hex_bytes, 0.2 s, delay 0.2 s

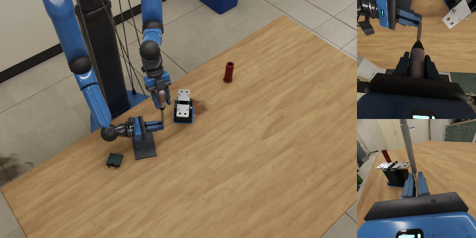R -86 1264 873, 96 12 25, 25 -1 -97, 11. L -71 1103 870, 19 89 -42, 91 0 41, 39. Base. Camera 1359, -1 81 58, 100 1 0

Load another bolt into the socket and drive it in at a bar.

7ED81679585F7A861CE1285F90575E8097FD80BFD6800800800
